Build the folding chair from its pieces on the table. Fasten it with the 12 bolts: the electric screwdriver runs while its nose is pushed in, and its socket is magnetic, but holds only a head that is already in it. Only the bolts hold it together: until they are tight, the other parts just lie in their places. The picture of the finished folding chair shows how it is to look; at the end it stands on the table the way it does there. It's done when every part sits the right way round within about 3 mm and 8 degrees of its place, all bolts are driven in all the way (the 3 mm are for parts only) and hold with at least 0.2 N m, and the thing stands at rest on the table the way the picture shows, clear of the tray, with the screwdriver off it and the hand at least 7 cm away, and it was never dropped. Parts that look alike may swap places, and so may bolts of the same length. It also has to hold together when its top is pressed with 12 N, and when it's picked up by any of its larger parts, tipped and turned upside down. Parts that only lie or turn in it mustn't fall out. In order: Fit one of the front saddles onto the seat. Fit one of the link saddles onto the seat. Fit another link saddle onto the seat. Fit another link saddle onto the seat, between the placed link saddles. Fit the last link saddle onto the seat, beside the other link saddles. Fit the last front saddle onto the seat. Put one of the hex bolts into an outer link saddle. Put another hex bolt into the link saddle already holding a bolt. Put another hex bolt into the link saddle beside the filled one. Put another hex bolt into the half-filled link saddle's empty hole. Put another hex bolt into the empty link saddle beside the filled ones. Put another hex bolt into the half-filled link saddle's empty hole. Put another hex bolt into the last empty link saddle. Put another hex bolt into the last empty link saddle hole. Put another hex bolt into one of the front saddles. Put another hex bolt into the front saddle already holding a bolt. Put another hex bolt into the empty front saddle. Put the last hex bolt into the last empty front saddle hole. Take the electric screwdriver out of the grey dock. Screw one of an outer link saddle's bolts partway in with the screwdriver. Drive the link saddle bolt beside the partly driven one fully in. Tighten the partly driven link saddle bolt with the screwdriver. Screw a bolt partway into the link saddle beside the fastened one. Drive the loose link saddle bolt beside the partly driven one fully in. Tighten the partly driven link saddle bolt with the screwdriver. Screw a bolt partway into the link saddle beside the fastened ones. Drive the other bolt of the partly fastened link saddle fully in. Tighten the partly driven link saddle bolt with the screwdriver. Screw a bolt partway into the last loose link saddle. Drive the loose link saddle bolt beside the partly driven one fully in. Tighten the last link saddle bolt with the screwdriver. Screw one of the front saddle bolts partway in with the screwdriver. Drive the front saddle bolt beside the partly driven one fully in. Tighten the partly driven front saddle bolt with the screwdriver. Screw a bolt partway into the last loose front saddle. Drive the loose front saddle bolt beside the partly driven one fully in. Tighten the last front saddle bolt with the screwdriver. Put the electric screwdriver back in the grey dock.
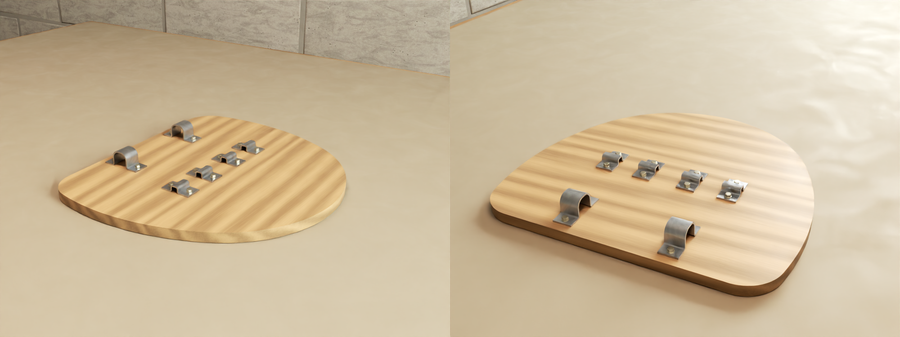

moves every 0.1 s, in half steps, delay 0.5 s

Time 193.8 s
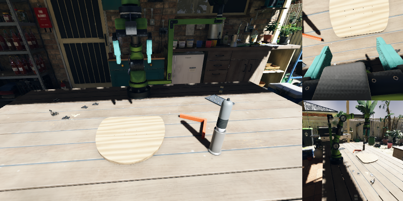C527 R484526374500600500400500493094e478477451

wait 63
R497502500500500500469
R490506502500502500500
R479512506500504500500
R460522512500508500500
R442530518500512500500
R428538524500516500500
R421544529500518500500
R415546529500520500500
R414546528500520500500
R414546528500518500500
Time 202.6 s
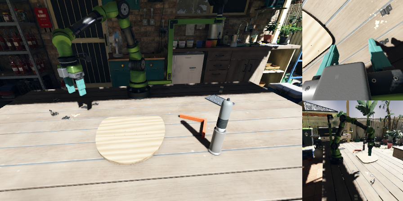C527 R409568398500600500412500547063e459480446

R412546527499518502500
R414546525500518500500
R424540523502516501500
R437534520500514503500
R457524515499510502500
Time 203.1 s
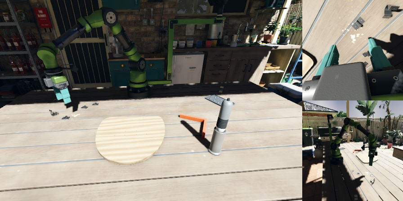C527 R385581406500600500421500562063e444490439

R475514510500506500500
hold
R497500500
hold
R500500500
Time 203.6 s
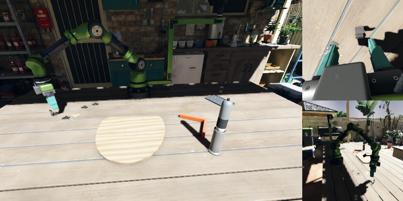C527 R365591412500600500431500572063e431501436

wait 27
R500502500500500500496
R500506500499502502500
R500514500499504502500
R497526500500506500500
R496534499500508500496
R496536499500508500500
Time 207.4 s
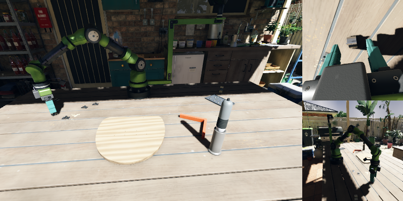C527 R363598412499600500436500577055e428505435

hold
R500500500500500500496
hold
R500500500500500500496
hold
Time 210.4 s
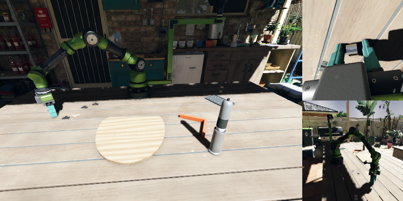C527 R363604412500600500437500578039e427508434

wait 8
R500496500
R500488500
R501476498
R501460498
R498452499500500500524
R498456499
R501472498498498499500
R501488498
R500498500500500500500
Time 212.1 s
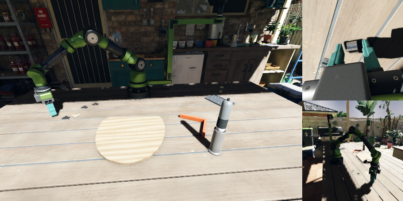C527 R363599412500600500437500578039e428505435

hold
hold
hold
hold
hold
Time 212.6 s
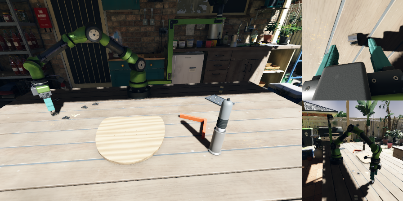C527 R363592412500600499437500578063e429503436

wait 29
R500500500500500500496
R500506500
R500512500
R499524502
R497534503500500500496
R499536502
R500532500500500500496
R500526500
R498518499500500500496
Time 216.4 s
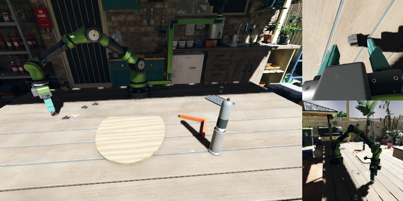C527 R363595412500600500437500578059e429504436

R500512500
R500506500500500500496
hold
R500500500500500500496
hold
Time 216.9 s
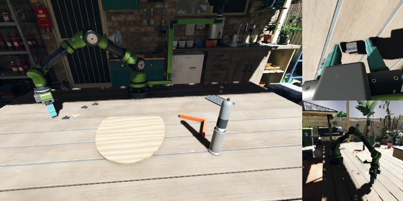C527 R362603412500600500437500578047e426507434

R500500500500500500496
hold
R500500500500500500496
hold
R500500500500500500496
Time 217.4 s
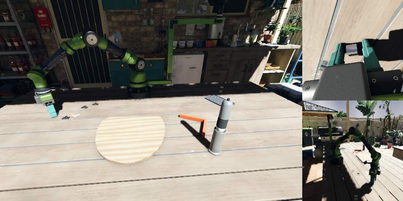C527 R362604412500600500437500578039e426508434

hold
R500500500500500500496
hold
R500500500500500500496
hold
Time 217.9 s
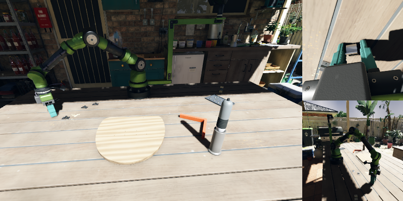C527 R362604412500600500437500578027e426508434

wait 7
R500500500500500500516
hold
hold
hold
hold
hold
hold
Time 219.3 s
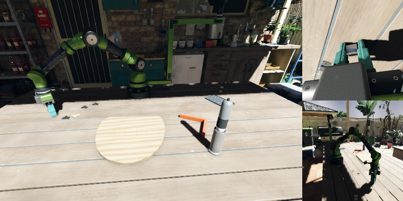C527 R362604412500600500437500578023e426508434

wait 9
R500494500
R500486500
R500470500
R501454498502500501524
R503452500
R503464503
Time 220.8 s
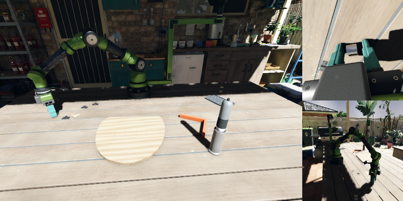C527 R362604412500600500437500578039e426508434

R502480501
hold
R500498500
hold
hold
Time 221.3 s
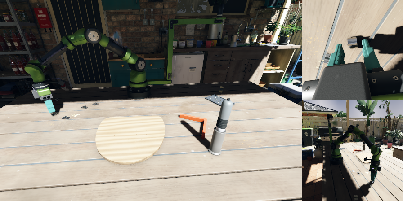C527 R363594412499600500437499578045e429503436

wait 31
R500500500500500500496
R500504500
R500510500
R500522500
R500532500500500500496
R500536500498502499500
R498532499498502499496
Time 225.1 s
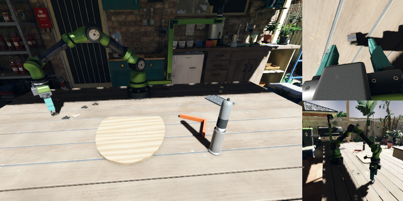C527 R363593412499600500437499578063e430503436

R498526499500500500500
R500520500500500500496
R502514501500500500500
R500508500500500500496
hold
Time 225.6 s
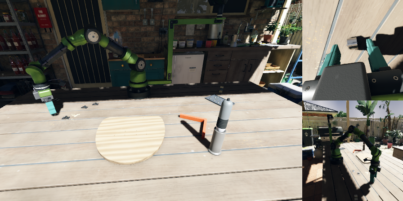C527 R363600412500600500438500578052e427506435

R500500500500500500496
hold
R500500500500500500496
hold
R500500500500500500496
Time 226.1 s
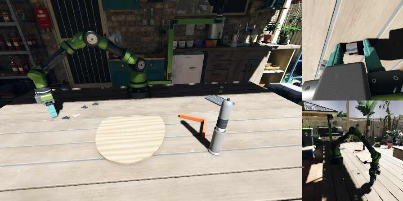C527 R363604412500600500438500578044e426508434

hold
R500500500500500500496
hold
R500500500500500500496
hold
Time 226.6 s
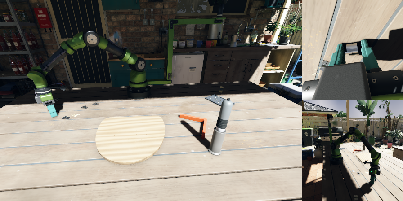C527 R363604412500600500438500578032e426508434

R500500500500500500496
hold
hold
R500500500500500500506
hold
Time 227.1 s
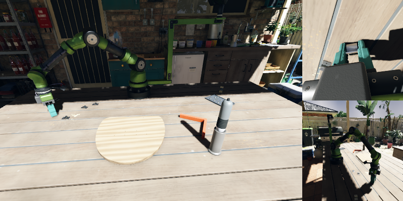C527 R363604412500600500438500578024e426508434

hold
hold
hold
hold
hold
R500500500500500500516
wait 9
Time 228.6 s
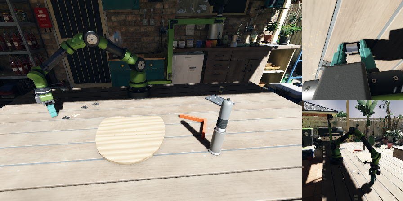C527 R363604412500600500438500578039e426508434

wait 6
R500496500
R500488500
R498476499
R497460500
R497452503500498500524
R500458503
R502474501
R500488500
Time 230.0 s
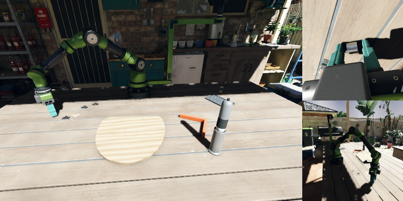C527 R363601412500600500438500578039e427506435

hold
hold
hold
hold
hold
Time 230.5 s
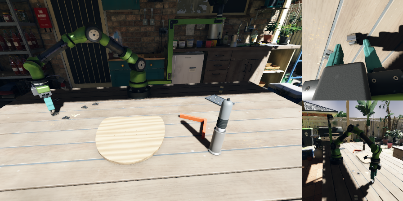C527 R362592413500600500437500578063e429503436

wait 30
R500502500499500502496
R500506500
R500514500
R500526500
R500534497500500500496
R500536497
R501530498500500500496
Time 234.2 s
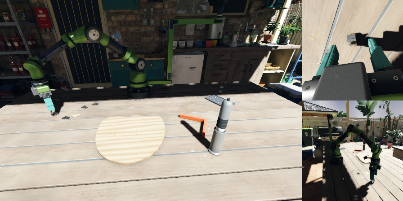C527 R362593412499600499437500578063e429503436

R502524501
R501516498500500500496
R501510498
R501506498500500500496
hold
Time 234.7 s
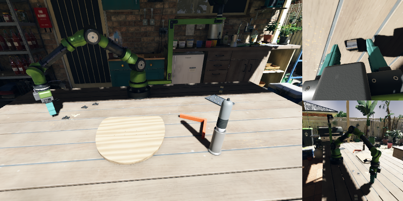C527 R363601412500600500437500578051e427506435

R500502500500500500496
hold
R500500500500500500496
hold
R500498500500500500496
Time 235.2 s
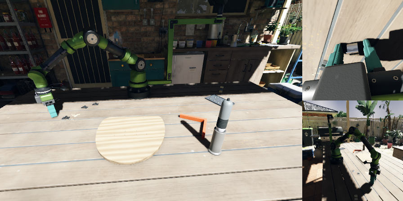C527 R363604412500600500437500578043e427507434

hold
R500500500500500500496
hold
R500500500500500500496
hold
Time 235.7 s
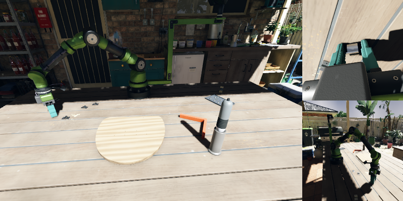C527 R363604412500600500437500578031e427507434

R500500500500500500496
hold
hold
hold
hold
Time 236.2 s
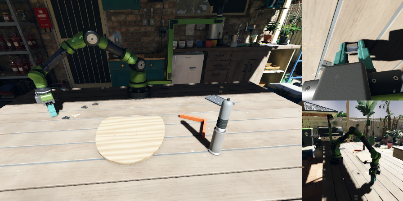C527 R363604412500600500437500578024e427507434

hold
hold
hold
hold
R500500500500500500516
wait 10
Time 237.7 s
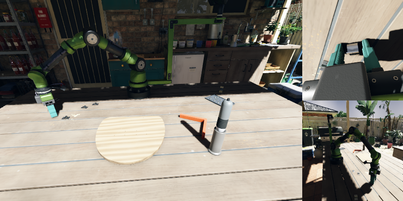C527 R363604412500600500437500578039e427507434

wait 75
R500500500500500500496
R500494500
R500490500
R499488502502500501496
R499488502
R500492500500500500497
hold
hold
R500500500500500500496
hold
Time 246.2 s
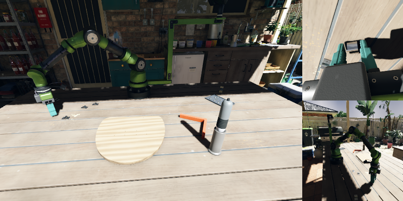C527 R363601412499600500437499578029e427506435

R500500500500500500496
hold
R500500500500500500496
hold
hold
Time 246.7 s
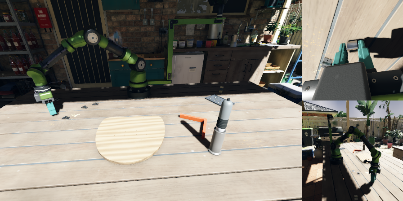C527 R363601412499600500437500578025e427506435

hold
R500500500500500500496
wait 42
R500496500
R500488500
R500478500
R503474500
R515472498500498500500
R535474494500496500500
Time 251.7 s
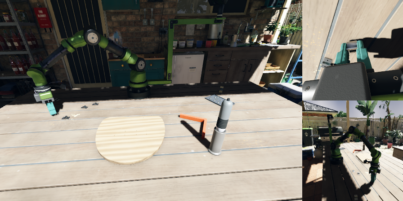C527 R363601412499600500437500578020e428506435

R561482485500492500500
R581492478501490498500
R596498475501488498500
R603498476500488500500
R606498476500488500500
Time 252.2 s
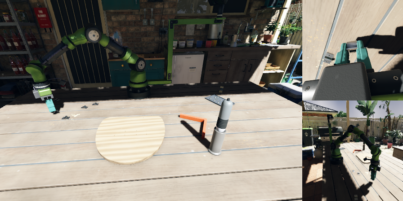C527 R366594412499600500436500577020e432501436

R606498476500488497500
R603498476500488497500
R602500475501488498500
R602502475500488500500
R603502474500488500500
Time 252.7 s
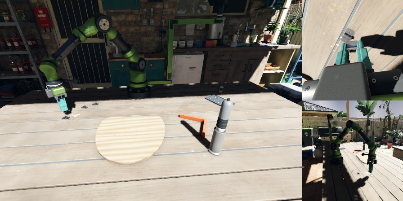C527 R389593406499600500429499570020e447490437

R603500474501486498500
R603500476501486498500
R603500476498488499500
R603500476498488499500
R601500477500488500500
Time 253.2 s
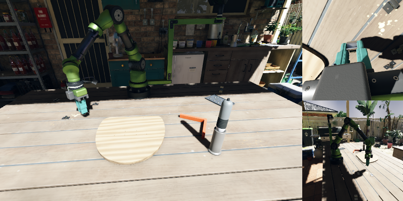C527 R419593399499600500421499561020e461483440

R592504480500490500500
R574510483501492498500
R552514490501494498500
R529512494498496499500
R513510498
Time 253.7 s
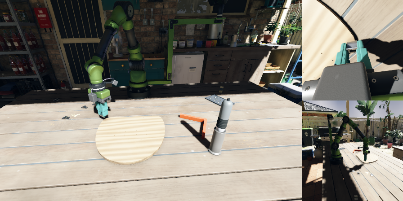C527 R447593392499600500414500551020e471480442

hold
R500502500
hold
hold
hold
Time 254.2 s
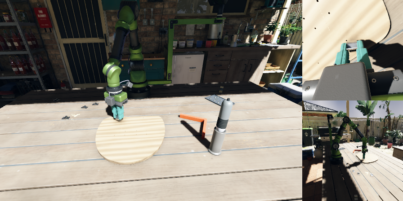C527 R459596390500600499412500547020e475481440

R500500500500500500508
hold
R500502500
R500506500
R499510502
R499510502
R500510500
R500498500
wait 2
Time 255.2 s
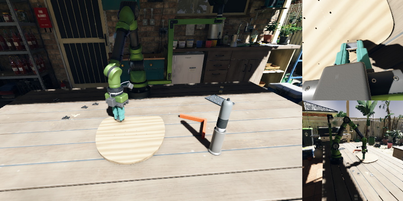C527 R459597390500600499412500547020e475482439

hold
R500500500
hold
hold
R500500500500500500514
